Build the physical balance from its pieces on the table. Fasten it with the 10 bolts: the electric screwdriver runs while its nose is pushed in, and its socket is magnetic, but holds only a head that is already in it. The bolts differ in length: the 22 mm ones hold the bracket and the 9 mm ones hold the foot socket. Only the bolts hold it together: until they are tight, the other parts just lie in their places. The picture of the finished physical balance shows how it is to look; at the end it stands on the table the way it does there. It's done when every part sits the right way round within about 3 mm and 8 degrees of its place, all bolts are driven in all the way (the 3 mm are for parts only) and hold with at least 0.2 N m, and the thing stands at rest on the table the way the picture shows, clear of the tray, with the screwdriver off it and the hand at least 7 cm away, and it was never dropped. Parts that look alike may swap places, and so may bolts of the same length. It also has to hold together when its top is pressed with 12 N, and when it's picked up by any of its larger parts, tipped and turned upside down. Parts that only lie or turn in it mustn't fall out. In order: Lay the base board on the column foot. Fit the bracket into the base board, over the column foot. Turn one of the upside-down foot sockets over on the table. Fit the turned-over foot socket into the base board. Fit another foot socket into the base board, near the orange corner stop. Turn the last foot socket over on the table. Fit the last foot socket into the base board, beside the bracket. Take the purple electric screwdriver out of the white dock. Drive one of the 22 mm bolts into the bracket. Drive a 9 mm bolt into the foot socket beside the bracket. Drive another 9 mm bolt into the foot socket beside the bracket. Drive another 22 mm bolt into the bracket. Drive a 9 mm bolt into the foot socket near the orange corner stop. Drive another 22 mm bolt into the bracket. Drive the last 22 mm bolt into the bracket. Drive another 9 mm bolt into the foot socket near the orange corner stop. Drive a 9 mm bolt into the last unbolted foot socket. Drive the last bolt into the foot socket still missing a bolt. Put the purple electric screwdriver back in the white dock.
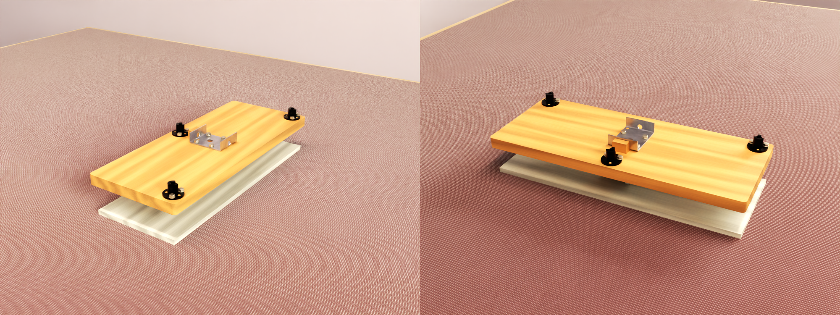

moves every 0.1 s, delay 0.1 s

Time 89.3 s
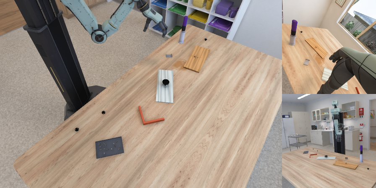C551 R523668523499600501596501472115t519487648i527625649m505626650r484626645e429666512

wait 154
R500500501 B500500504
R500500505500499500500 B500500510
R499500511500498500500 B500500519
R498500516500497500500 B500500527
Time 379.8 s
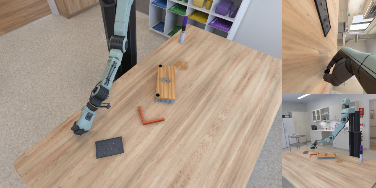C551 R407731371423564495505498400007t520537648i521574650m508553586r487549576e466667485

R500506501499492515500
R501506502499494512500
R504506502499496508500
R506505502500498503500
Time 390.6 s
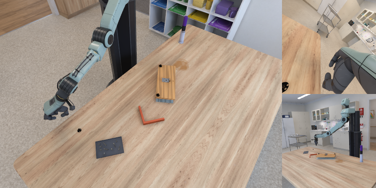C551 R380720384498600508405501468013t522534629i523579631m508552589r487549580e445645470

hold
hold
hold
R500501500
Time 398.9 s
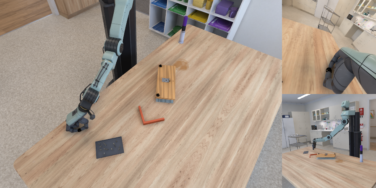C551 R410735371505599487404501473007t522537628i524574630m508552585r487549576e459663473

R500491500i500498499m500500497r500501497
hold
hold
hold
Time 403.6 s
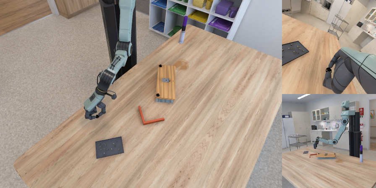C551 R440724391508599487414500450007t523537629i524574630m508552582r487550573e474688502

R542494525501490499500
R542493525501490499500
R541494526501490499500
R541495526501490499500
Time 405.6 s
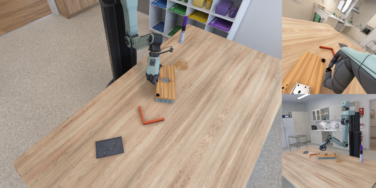C551 R529710448513599496472500404007t522537628i524574630m508552582r487550573e484698543

R535511521501491499500
R530517518501493499500
R525518514500494499500
R519515511500495499500
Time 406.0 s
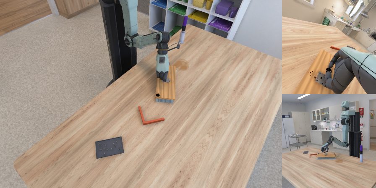C551 R543715457513599498484501401007t522537628i524574630m508552582r487550573e482698545

R510508506
hold
hold
hold
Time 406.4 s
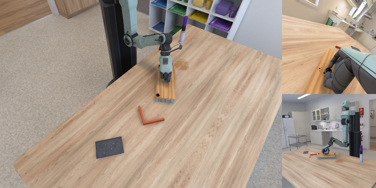C551 R546718460514599499487501401007t522537628i524574630m508552582r487550573e482698546

hold
hold
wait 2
Rt501502499
hold
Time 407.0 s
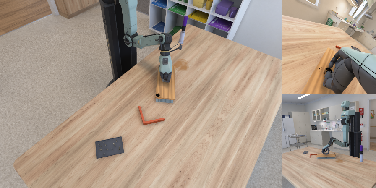C551 R546718460514599499487501401007t522537628i524574630m508552582r487550573e482698546

hold
hold
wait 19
Rt500502500
hold
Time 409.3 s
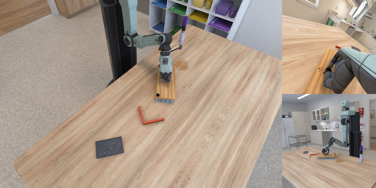C551 R546718460514599499487501401007t523537628i524574630m508552582r487550573e482698546

hold
hold
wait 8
R501500500
R507501499
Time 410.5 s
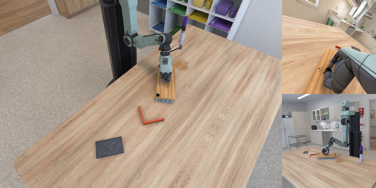C551 R546718460514599499487501401006t523537629i524574630m508552582r487550573e482698546

R516502496
R519504495
R517505497
R510507498
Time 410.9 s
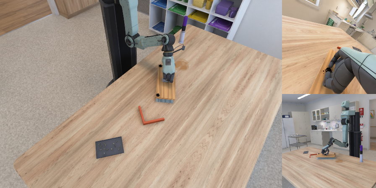C551 R553720458514599499487501401006t523537629i524574630m508552582r487550573e486698542

R503508500
R500506500
hold
hold
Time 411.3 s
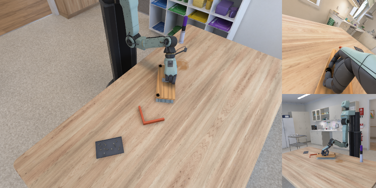C551 R555722458514599499487501401006t523537629i524574630m508552582r487550573e486698542

hold
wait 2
R500502500e500504500
R500505500t499502499
R500505500e500506500
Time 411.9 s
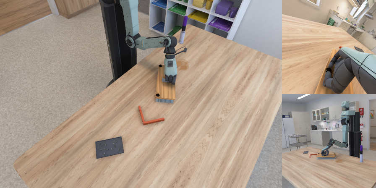C551 R555723458514599499487501401006t523537629i524574630m508552582r487550573e486699542

hold
hold
Rt500501500i500498500
hold
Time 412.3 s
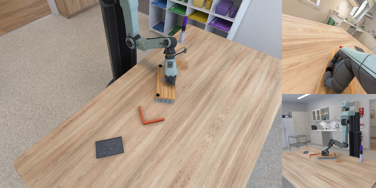C551 R555724458514599499487501401004t522539628i524572630m508552582r487550573e486700542

hold
Rt500501500i500499500
Ri500501500m500500501r500500501
Rt500497500i499504500m500500504r500499504
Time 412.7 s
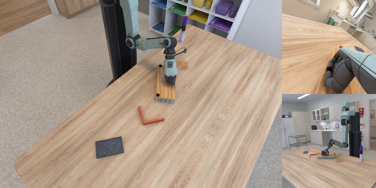C551 R555724458514599499487501401003t522539628i524571630m508552582r487550573e486700542

Rt500494502i499508500m499500507r500499506
Rt500493503i499508501m499500506r500499506
Rt500494502i499506501
Rt500495501
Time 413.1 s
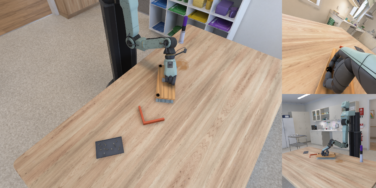C551 R555724458514599499487501401011t522535629i523579630m508552589r487548579e486700542

Rt500496500i500501500
hold
Rt500499500
hold
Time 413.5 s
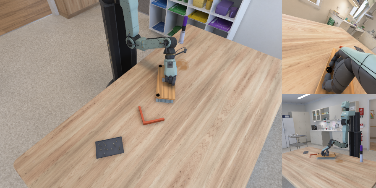C551 R554724458514599499487501401016t522531628i523580630m507552589r487548580e486700542

Rt500502500i500498500m500500498r500500498
Rm501500497r500500496
Rm501500496
Rt500502500m500500497r500500497
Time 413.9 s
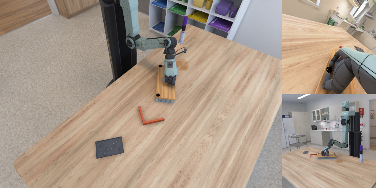C551 R555724458514599499487501401013t522533628i523578630m508552586r487548577e486700542

R500499500m500501497r500501498
R500492500m500500499
R499486499i500501500
R497485497t500498500i500502500m500500506r500499505
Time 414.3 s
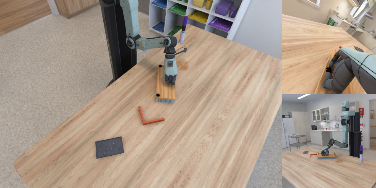C551 R554721458514599499487501401012t523534628i523578630m508552584r487549575e487700541

R493488493501500502500
R502505502500500500500
R505510505
hold
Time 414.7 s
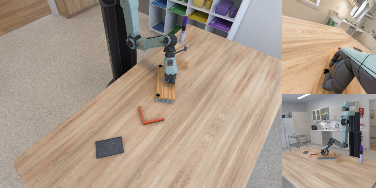C551 R554721458514599499487501401015t522532628i523580630m508553590r487548580e487700541

hold
hold
R499500499
R491493491501500503500
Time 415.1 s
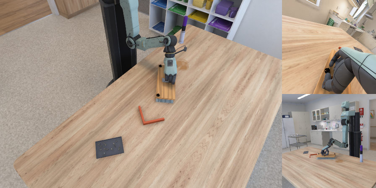C551 R554721458514599499487501401015t523532628i523580630m508553590r487548580e487700541

R480486482501500506500
R472489474501500508500
R468496471501500509500
R469499471501500509500
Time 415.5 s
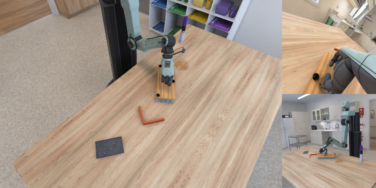C551 R542717447504600501487501401015t523532628i523580630m508553590r487548580e490699536

R472499472501500509500
R476499476501500508500
R481500481500500506500
R489500489500500504500
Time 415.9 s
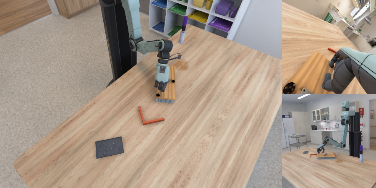C551 R531716437493600502487501401015t523532628i523580630m508553590r487548580e492698530

hold
hold
R500500500
hold
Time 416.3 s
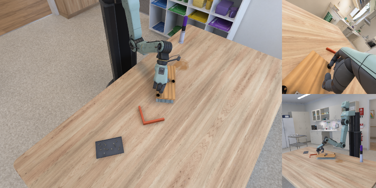C551 R530716436491600502487501401015t523532628i523580630m508553590r487548580e493698529

hold
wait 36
R500499500
R500494500e500495500
R500488500e500488501
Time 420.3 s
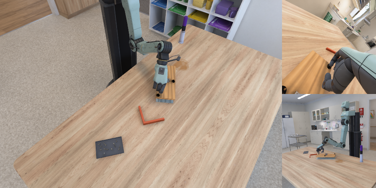C551 R530716436491600502487501401015t523532628i523580630m508553590r487548580e493697529

R500482500e499481501
R500477501e499476501
R500473500e500472501
R500470500e499468501
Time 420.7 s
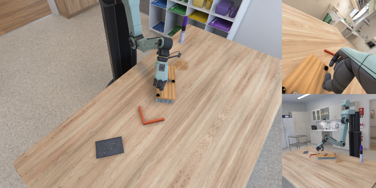C551 R530707436491600502487501401015t523532628i523580630m508553590r487548580e493688529

R500467500e499463502
R500467500e498459503
R500468500e497455505
R500470500e496453507
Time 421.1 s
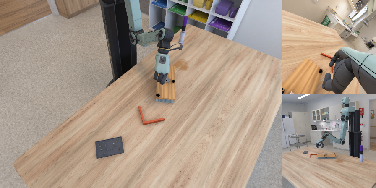C551 R530692436492600502487501401015t523532628i523580630m508553590r487548580e494677527

R500473499e495452508
R501477499e494454509
R501483500e494458510
R500490500e493466510
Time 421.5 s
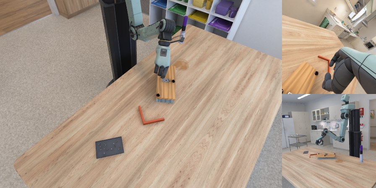C551 R530681436492600502487501401015t523532628i523580630m508553590r487548580e494667527

Re494475509
Re496485506
hold
hold
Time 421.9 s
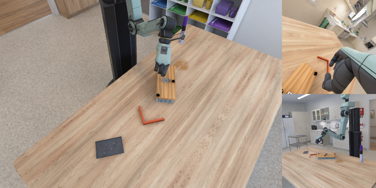C551 R530680436491600503487501401015t523532628i523580630m508553590r487548580e492661529

hold
hold
Rt500501500
R503501501500494499500i500499500
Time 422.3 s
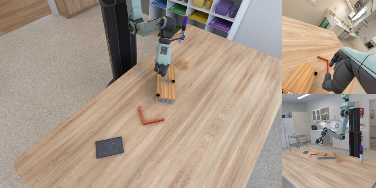C551 R530680436491600502487501401015t523532628i523580630m508553590r487548580e492661529

R506505503501486498500t500504499i500497499m500500498r500500498
R506507504502483498500t500506498i500494498m500499496r500500496
R506508504502482498500i501495498
R507509504501482498500t500498501i500502501m500500502r500500502
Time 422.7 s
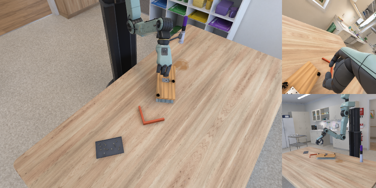C551 R533682437493600503511504401006t523538627i524575628m508552586r487548576e490662532

R507508504501482498500i499504502m500500503
R507508504502482498500m500501503
R506508504502482498500
R507509504502482498500
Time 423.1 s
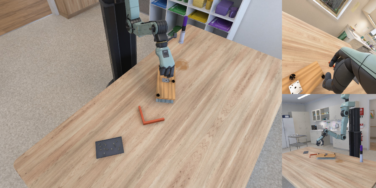C551 R536686439495600504539505408012t522534628i523579630m508552589r487548580e488662533

R507509503502483498500
R507508503501483497500
R507508504501482497500
R507508504502482498500
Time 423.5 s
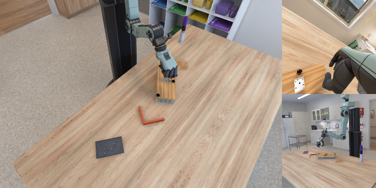C551 R540690441497600505562505422013t523534628i523579630m508553589r487548580e487662533

R507507504502482498500
R507508503502482498500
R507508503502483498500
R507508503502483498500
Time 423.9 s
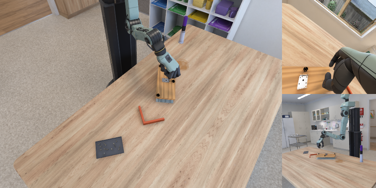C551 R543693443498600507582505442013t523534628i523579630m508553589r487548580e488662529

R506508504502482498500
R507508504502482498500
R507508503502482498500
R507509503502482498500
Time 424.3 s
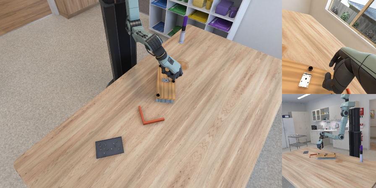C551 R546697444499600509594504467013t523534628i523579630m508553589r487548580e489660523

R508508503502482498500
R508508503502482498500
R507508503502483498500
R506508504502483498500
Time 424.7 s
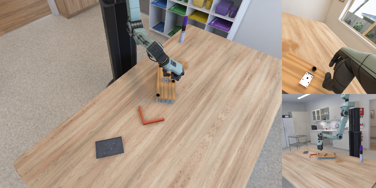C551 R549701446499599511600501495013t523534628i523579630m508553589r487548580e491658516

R507508505502482498500
R508508504502482498500
R507508503502482499500
R507508503502482498500
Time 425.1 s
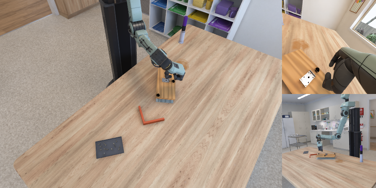C551 R552705448498599514597499522013t523534628i523579630m508553589r487548580e495655509

R508508503502483498500
R508508504502483498500
R508507505501482498500
R507507505501482499500
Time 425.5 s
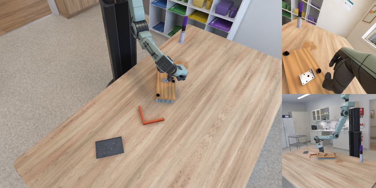C551 R556708450498599516588494548013t523534628i523579630m508553589r487548580e500651501

R507508504502482499500
R508508503502482498500
R508508503502483498500
R508508504502483498500
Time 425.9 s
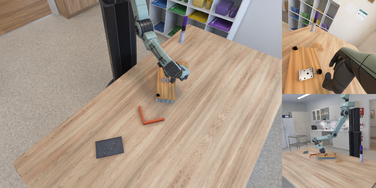C551 R559712451496598518571491570013t523534628i523579630m508553589r487548580e507644493

R508508504501482498500
R507507503501483499500
R507507503501484499500
R505505502501488499500
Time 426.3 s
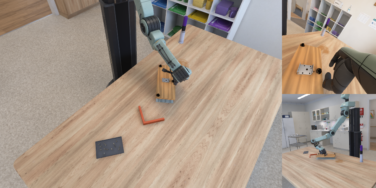C551 R562716453494598518550487586013t523534628i523579630m508553589r487548580e516635484

hold
R500500500500499500500
hold
hold
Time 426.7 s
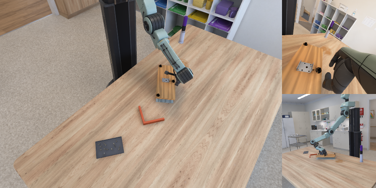C551 R563716454493598519546487588013t523534628i523579630m508553589r487548580e518632482

hold
hold
hold
hold
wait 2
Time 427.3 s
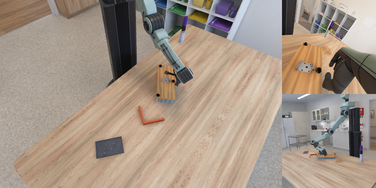C551 R563716453493598519546487588013t523534628i523579630m508553589r487548580e518632482

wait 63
R499500501
R492503504
R484505508
R482506510499499500500
